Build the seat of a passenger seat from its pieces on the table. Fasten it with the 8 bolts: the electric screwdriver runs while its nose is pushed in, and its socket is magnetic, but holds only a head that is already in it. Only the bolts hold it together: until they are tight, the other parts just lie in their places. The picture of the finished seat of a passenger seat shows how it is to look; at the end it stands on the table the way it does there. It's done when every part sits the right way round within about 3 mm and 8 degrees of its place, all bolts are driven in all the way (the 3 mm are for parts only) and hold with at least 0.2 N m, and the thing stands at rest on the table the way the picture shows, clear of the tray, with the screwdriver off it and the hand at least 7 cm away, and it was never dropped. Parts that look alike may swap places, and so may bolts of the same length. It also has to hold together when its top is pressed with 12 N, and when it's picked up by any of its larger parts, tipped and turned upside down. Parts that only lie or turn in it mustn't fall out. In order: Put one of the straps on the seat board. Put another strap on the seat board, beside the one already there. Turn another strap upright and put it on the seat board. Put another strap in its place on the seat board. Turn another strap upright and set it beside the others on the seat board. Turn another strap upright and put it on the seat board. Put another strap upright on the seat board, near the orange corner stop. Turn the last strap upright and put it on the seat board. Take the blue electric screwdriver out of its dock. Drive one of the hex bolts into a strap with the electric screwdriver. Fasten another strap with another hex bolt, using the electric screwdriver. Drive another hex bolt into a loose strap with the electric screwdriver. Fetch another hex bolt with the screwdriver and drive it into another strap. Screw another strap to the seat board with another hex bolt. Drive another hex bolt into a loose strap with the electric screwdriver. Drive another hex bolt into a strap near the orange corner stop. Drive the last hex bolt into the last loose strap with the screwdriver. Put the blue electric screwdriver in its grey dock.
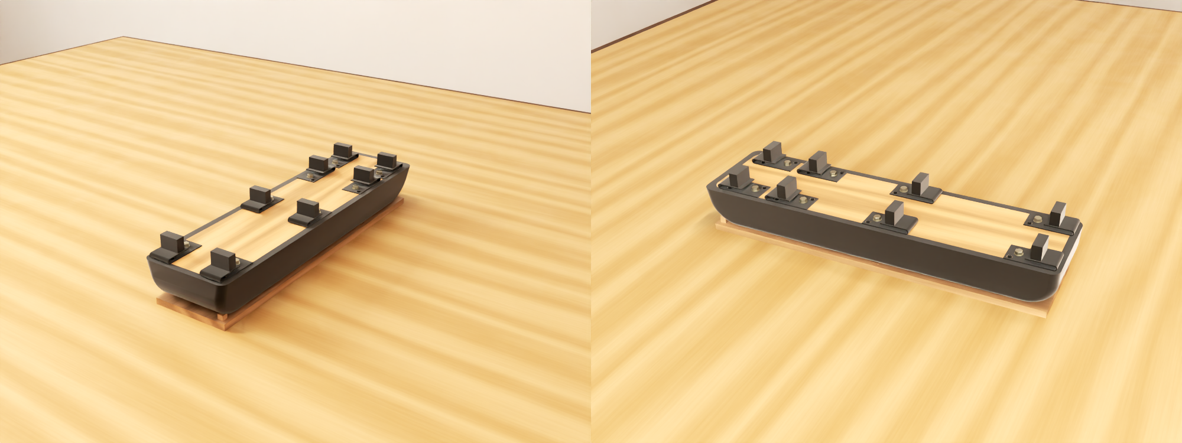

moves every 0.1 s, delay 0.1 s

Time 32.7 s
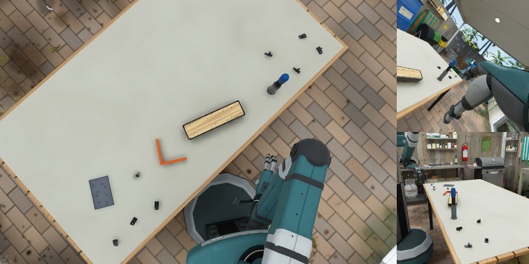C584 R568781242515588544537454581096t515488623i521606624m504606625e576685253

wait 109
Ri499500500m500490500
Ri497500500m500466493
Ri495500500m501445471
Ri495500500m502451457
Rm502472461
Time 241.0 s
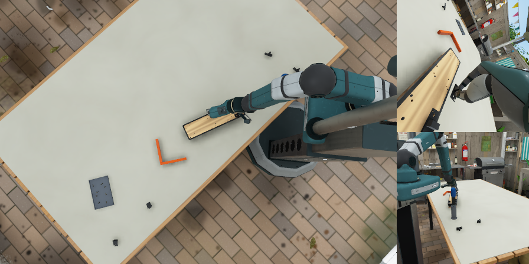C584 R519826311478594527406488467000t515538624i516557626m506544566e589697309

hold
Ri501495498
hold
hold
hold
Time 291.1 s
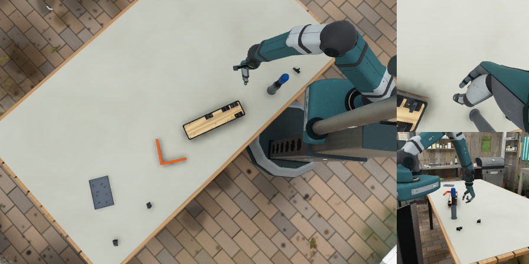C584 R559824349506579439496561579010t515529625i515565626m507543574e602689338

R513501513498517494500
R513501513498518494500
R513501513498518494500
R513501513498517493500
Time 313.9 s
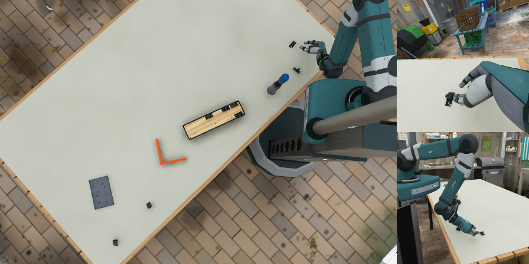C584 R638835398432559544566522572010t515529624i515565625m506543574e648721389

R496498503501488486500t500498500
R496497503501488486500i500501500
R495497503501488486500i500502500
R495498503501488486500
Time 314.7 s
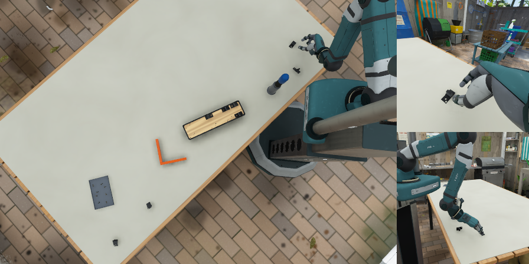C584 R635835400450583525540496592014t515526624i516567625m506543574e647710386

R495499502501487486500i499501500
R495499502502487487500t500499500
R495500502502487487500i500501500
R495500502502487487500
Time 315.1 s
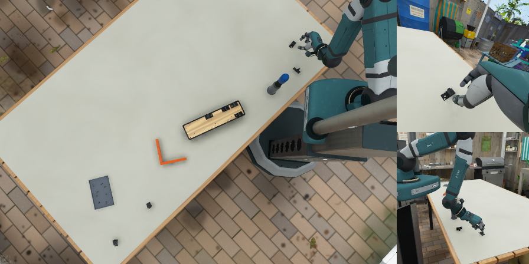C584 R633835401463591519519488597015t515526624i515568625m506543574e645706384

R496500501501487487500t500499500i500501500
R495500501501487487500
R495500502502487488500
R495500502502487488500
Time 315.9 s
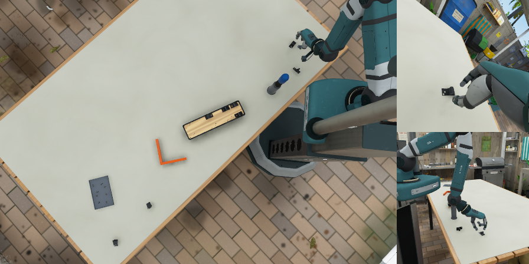C584 R630835402493599515473484595016t515525624i515569625m506543574e641701380

R495501501502486488500
R495501501502486488500
R495501501502486488500
R495501501502486489500
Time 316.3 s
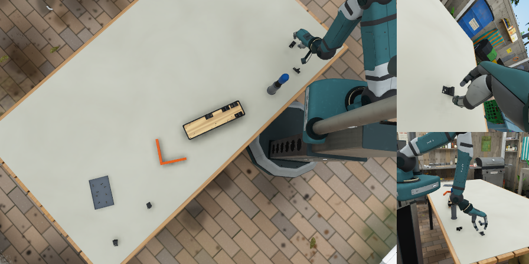C584 R629836403508598519451487587017t515524624i515570625m506543574e639700379

R495502501503486489500
R495502502503486489500
R496502502502486489500
R496502501502488490500
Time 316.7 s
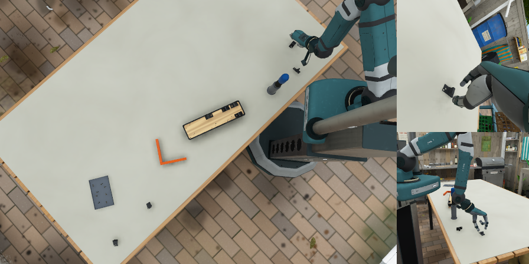C584 R627837404520595526433494574017t515524624i515570625m506543574e637699378

R497501500502490492500
R498500499501494495500
R499500500501497498500
R500500500500499499500
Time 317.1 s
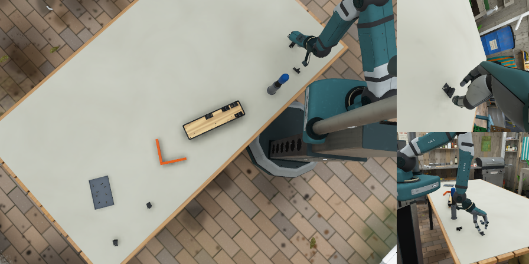C584 R626837404526592531424500565017t515524624i515570625m506543574e636699377

hold
R500500500500500500500
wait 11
R500502500
R500505499
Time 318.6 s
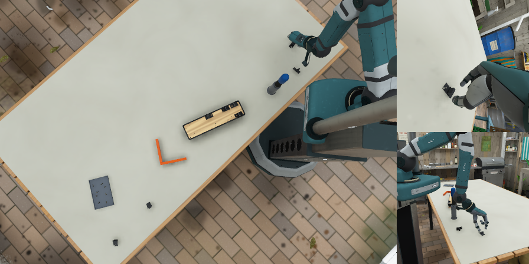C584 R626837404526592531423500564017t515524624i515570625m506543574e635699377

R500508499
R500510500
R500509501
R500507500
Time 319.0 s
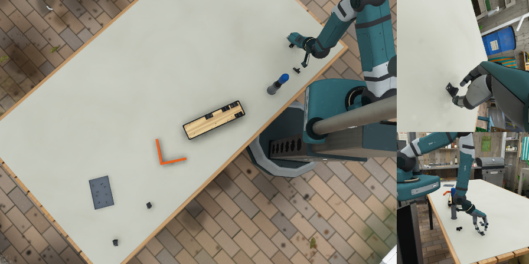C584 R626840404526592531423500564017t515524624i515570625m506543574e635702378

R500504500
R500502500
R500501500
hold
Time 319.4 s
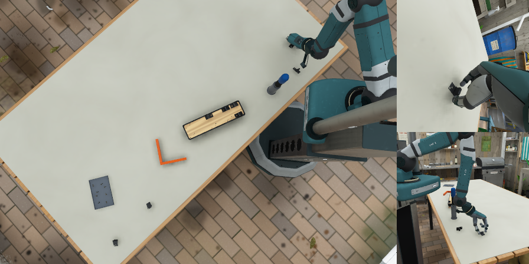C584 R626842404526592531423500564017t515524624i515570625m506543574e634704379

Rt501503500i500497500
Rt501504500i500496500
Rt500504500i500496500
Rt500503500i500496500
Rt500503500i500496500
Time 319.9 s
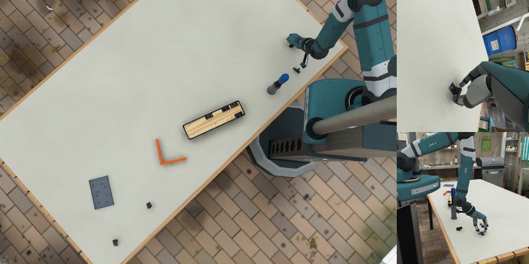C584 R626842404526592531423500564012t515527624i515567625m506543574e634705379

Rt500503500i500496500
Rt500498500i500495500
Ri500495500
Ri501495500
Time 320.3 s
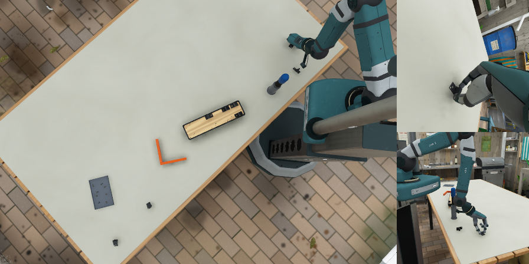C584 R626842404526592531423500564008t515530624i516562625m506543574e634705379

Ri501495500
Ri501495500
Rt500502500i500498499
Rt500507499i500496498m500500499
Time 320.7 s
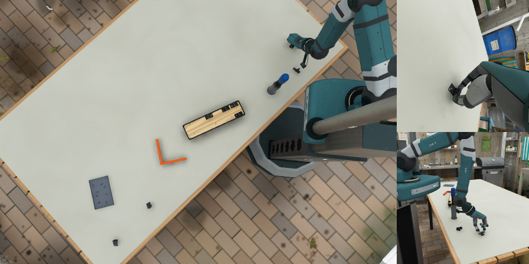C584 R626842404526592531423500564009t515526624i516557626m506543574e634705379

Rt501511498i501493497m500500497
Rt501511498i501491497
Rt501511498i502490497m500500497
Rm500500497
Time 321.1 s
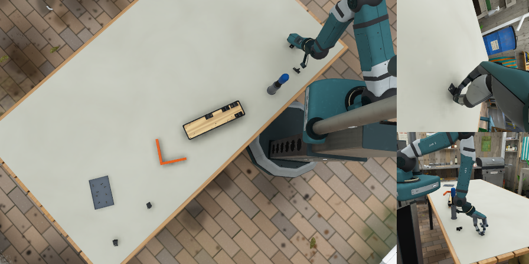C584 R626842404526592531423500564006t515528624i516557625m506543571e634705379

Rm500500497
Rm500500497
Rt501510497m500500497
Rm500500497
Rm500500497
Rm500500497
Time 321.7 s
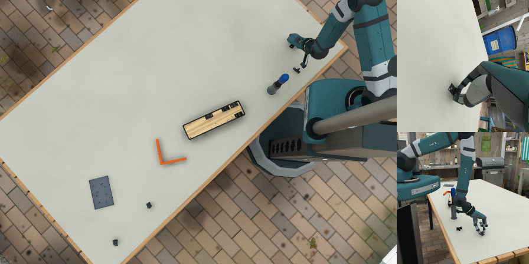C584 R626842404526592531423500564006t515529624i517557626m506544566e634705379

Rm500501498
Rm500501498
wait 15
Rt502510497
hold
hold
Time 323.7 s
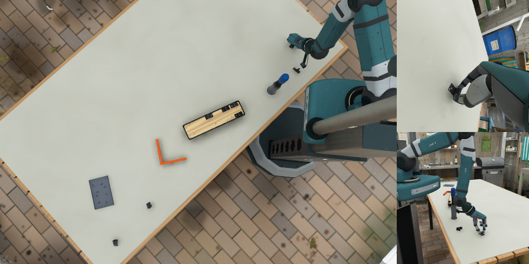C584 R626842404526592531423500564007t515529624i517557626m506545563e634705379

hold
hold
hold
R500499500t501510498
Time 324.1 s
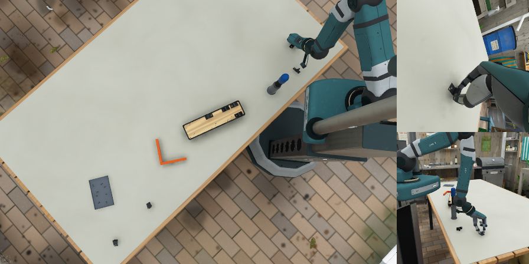C584 R626842404526592531423500564007t516529624i517557626m506545563e634705379

R500497500
R500493500
R500490500
R501488500
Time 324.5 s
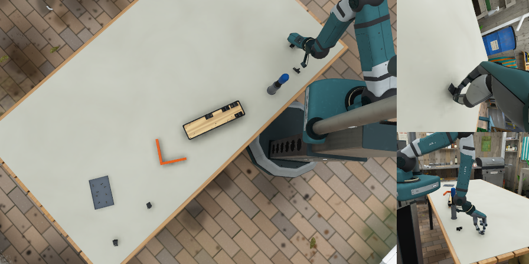C584 R626840404526592531423500564007t516529624i517557626m506545563e635703379

R501487500
R500489501
R500493500
R501496499
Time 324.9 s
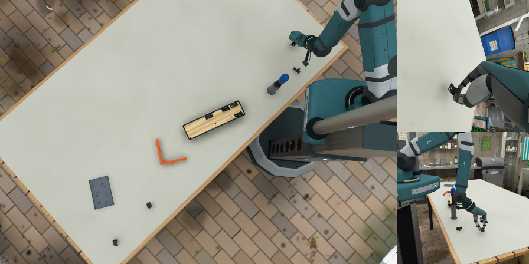C584 R626835404526592531423500564007t516529624i517557626m506545563e636698376

hold
hold
R500500501
hold
hold
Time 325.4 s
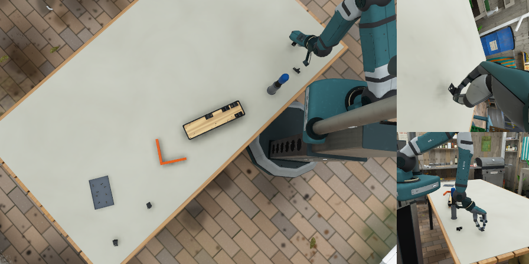C584 R627835404526592531423500564007t516529624i517557626m506545563e636697376

B500500498
R502500501500501500500 B500500491
R508500502500503500500 B500500479
R515500504500504500500 B500500466
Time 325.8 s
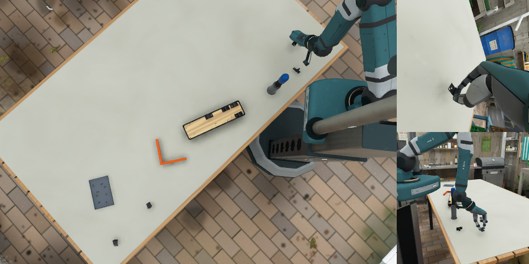C584 R628835405526592530424500565007t516529624i517557626m506545563e637697376

R520500505500505500500 B500500454
R521500504500506500500 B500500444
R520500503500505500500 B500500436
R518500502500504499500 B500500430
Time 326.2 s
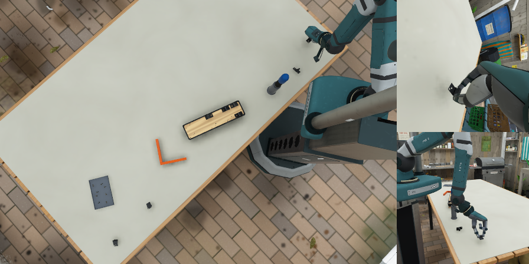C584 R650835409532592524439500579007t516529624i517557626m506545563e653697380

R515500500500504500500 B500500425
R511499499500503500500 B500500423
R508499499500502500500 B500500423
B500500424
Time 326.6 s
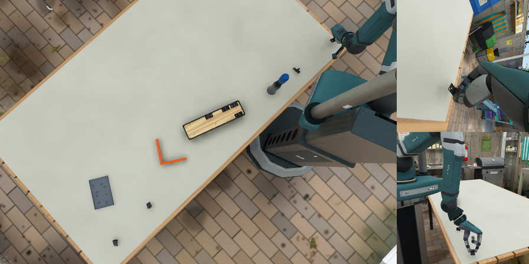C584 R682835408537592515463500593007t516529624i517557626m506545563e677697379

R501500500 B500500428
R497500501500499500500 B500500435
R492500503500498500500 B500500443
R489500504500497500500 B500500453
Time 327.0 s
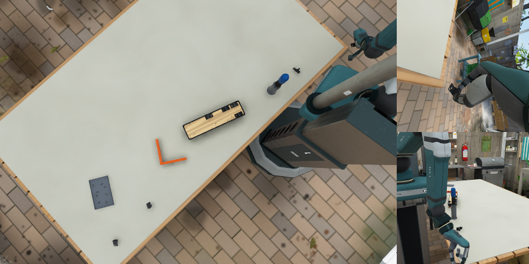C584 R707835401540592506484500599007t516529624i517557626m506545563e696697374

R486500506500496500500 B500500463
R483500507500495500500 B500500475
R481500508500494500500 B500500488
R480500509500494500500 B498500498
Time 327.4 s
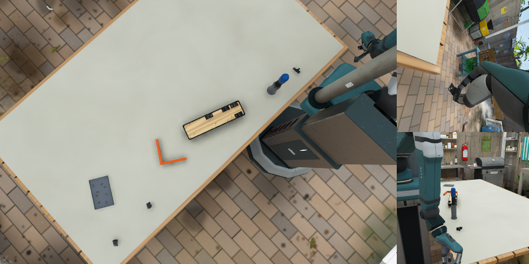C584 R714835397540592504490500599007t516529624i517557626m506545563e701697371

R483500508500495500500 B494500501
R488499505 B488500501
R492499502501498501500 B482500501
B477500501
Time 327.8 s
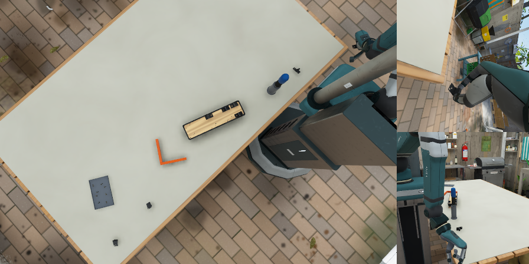C584 R706835399539592506483500599007t516529624i517557626m506545563e694697371

R499500500500500500500 B472500500
Rt502510497 B466500500
B461500500
B456500500
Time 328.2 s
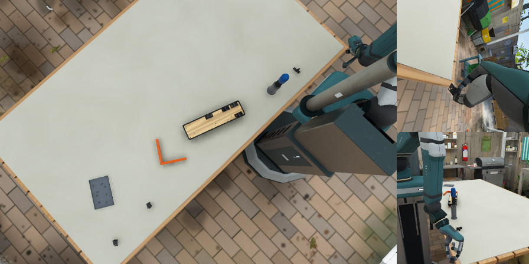C584 R696835391539592507483500599007t516529624i517557626m506545563e685697363

B452500500
Rt501510498 B448500501
B444500501
B439500500
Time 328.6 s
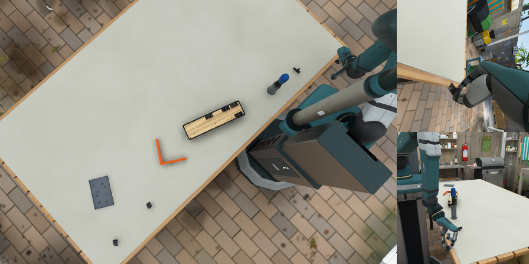C584 R682835377539592507483500599006t516529624i517557626m506545563e671697349

B436500500
B434500500
Rt500510497 B432500501
B429500501
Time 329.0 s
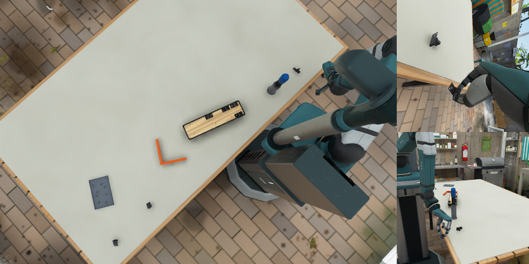C584 R662835358539592507483500598007t516529624i517557626m506545563e651697330

B427500501
B426500500
B426500500
B426500500
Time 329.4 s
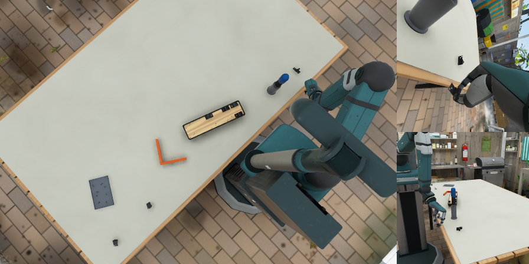C584 R640835336539592507483500598006t515529624i517557626m506545563e629697308

Rt501510498 B426500501
B426500501
B426500501
B428500500
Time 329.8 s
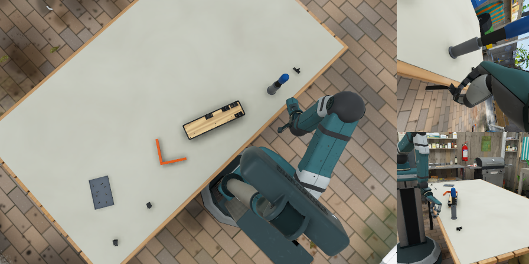C584 R617835313539592507482500598007t515529624i517557626m506545563e606697286

B430500500
B433500500
B435500501
B438500501
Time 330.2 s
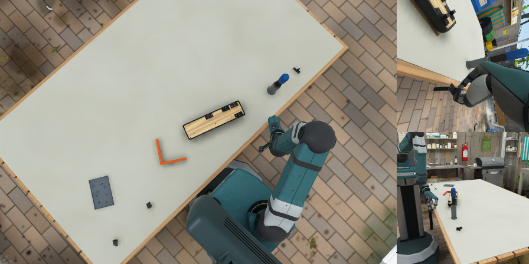C584 R595835292539592507482500598006t515529624i517557626m506545563e584697264

B441500500
B445500500
B450500500
R500500500 B454500500
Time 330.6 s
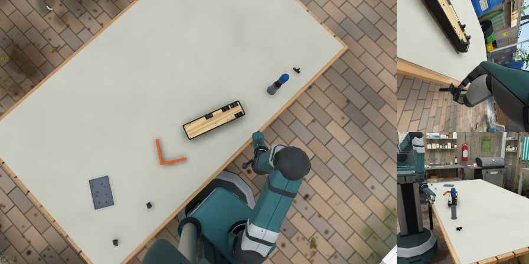C584 R576835274539592507482500598006t515529624i517557626m506545563e566697246

B458500500
B464500501
B469500501
B474500500
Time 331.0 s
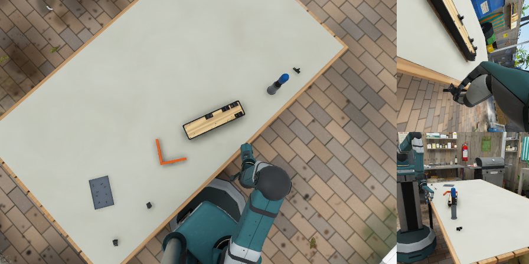C584 R563835261539592507482500598006t515529624i517557626m506545563e553697234

B479500500
B485500500
B491500500
hold
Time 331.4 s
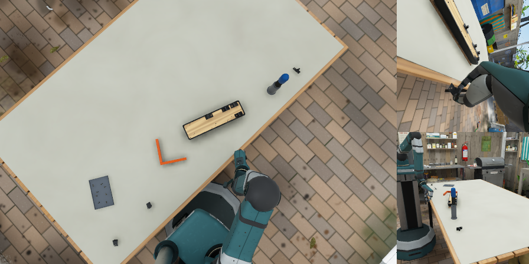C584 R556835255539592507482500598006t515529624i517557626m506545563e546697227

Rt502510497
hold
hold
hold
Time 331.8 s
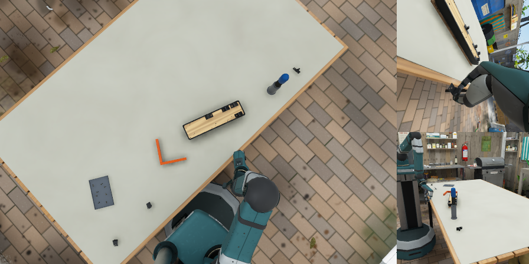C584 R556835254539592507482500598006t516529624i517557626m506545563e545697226

hold
Rt501510498
hold
hold
hold
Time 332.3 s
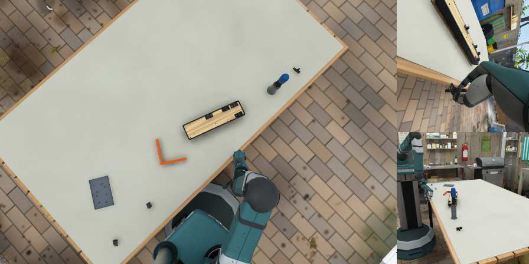C584 R556835254539592507482500598007t516529624i517557626m506545563e545697226

Rt500510497
hold
hold
hold
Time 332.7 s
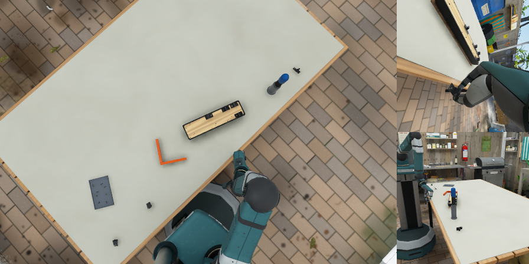C584 R556835254539592507482500598006t516529624i517557626m506545563e545697226

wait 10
Rt502510498
R499498504500499500500
R497496509500498500500
R494492518500497500500t501510497
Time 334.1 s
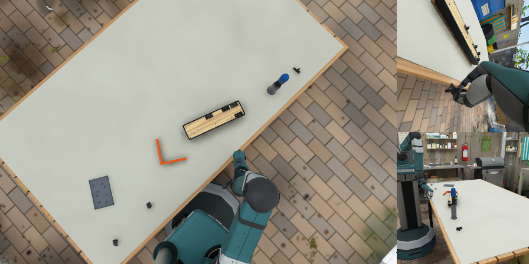C584 R556835255539592507482500598007t516529624i517557626m506545563e545697226

R491487528500495500500
R489484537499494499500
R487484542499493499500
R486487545500493499500
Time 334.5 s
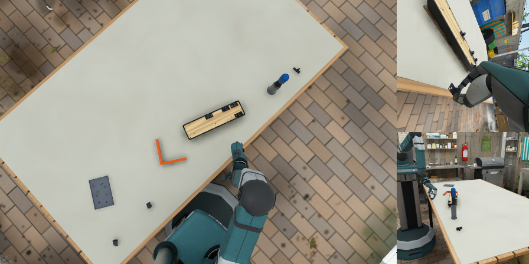C584 R553830266539591509475501597006t516529624i517557626m506545563e540692225

R486490547500494499500
R486494547499494500500
R485497547500494500500
R485499543500495500500
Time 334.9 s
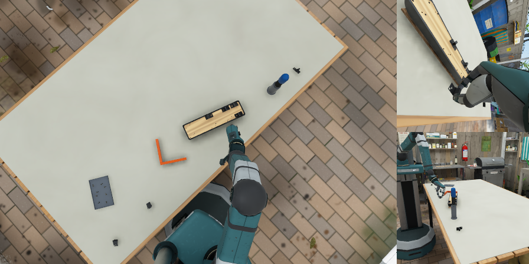C584 R547825286540591512466502594006t516529624i517557626m506545563e535692226

R487500537500496500500
R491500527500497500500
R494500516500498500500t500510498
R496500508501499500500
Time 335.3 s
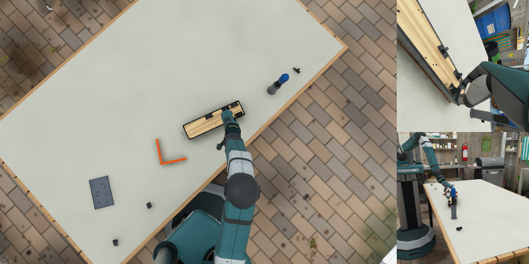C584 R542825302539591513460504592006t516529624i517557626m506545563e532697229

hold
hold
hold
Rt501510497
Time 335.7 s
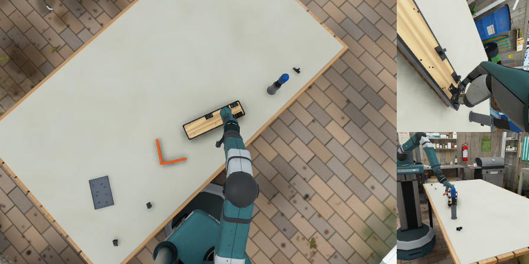C584 R541825304539591515460503591006t515529624i517557626m506545563e531698230

hold
hold
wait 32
Rt502510498
R500501500
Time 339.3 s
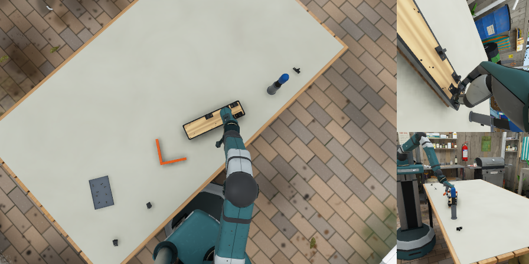C584 R541825304539591515460503591006t515529624i517557626m506545563e531698230

R500503500501500500500
R500506499502500500500t501510497
R500508499502501500500
R500509500502501501500
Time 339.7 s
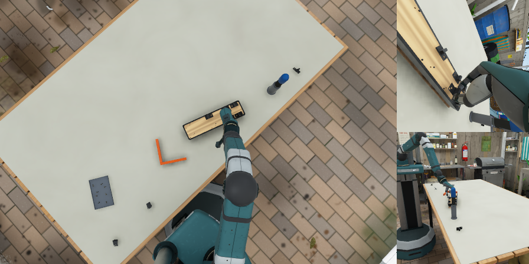C584 R541827304539591516460502592006t516529624i517557626m506545563e531699231

R500508500
R500507500501500500500
R500506500
R499504500
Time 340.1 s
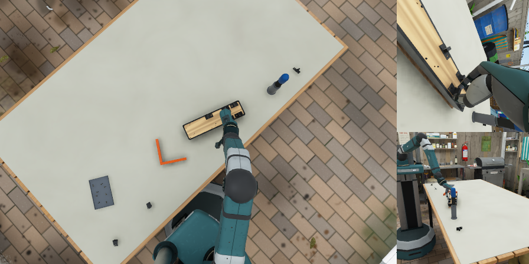C584 R541830304539590517461500592006t516529624i517557626m506545563e531702232

R499503500
R500504500
hold
hold
